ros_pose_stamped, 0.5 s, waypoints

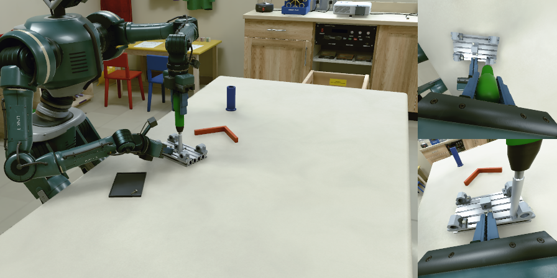R 396 18 33, 30 83 -46, 94 -34 0, 3. L 449 5 195, -1 -1 -100, 87 -50 -1, 36. Base. Camera 1052 -1245 682, -34 85 -39, 93 37 -1
right_pose: {position: {x: 0.3959, y: 0.0180, z: 0.0327}, orientation: {x: -0.700, y: -0.491, z: -0.426, w: 0.297}}
right_gripper: {position: 0.0028}
left_pose: {position: {x: 0.4493, y: 0.0045, z: 0.1947}, orientation: {x: 0.865, y: 0.501, z: -0.006, w: 0.000}}
left_gripper: {position: 0.0362}
base: {forward: 0.0000, left: 0.0000, turn_left: 0.000}

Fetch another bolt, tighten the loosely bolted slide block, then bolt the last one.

right_pose: {position: {x: 0.3955, y: 0.0169, z: 0.0300}, orientation: {x: -0.702, y: -0.492, z: -0.422, w: 0.296}}
right_gripper: {position: 0.0000}
left_pose: {position: {x: 0.4490, y: 0.0047, z: 0.2101}, orientation: {x: 0.865, y: 0.501, z: -0.006, w: -0.001}}
left_gripper: {position: 0.0262}
